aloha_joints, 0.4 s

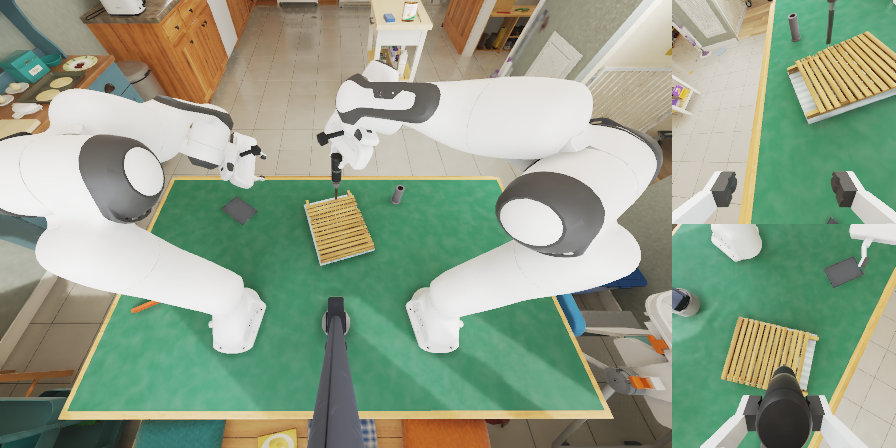R joints 22 -5 11 122 33 65 -102, 458 -5 1125, -23 42 -88, 87 49 1, 36. L joints 15 -4 -19 142 65 54 34, 538 289 1008, 19 -73 -65, -97 -2 -26, 80. Head 0 60. Camera -93 0 1656, 50 0 -87, 0 -100 0
[0.265, -0.064, -0.340, 2.476, 1.132, 0.940, 0.588, 1.00, 0.376, -0.088, 0.199, 2.129, 0.570, 1.129, -1.775, 0.45, -0.001, 1.048]

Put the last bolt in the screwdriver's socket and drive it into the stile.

[0.187, -0.201, -0.312, 2.517, 0.594, 0.843, 0.732, 1.00, 0.404, -0.341, 0.119, 2.443, 0.597, 1.121, -1.868, 0.33, -0.002, 1.049]
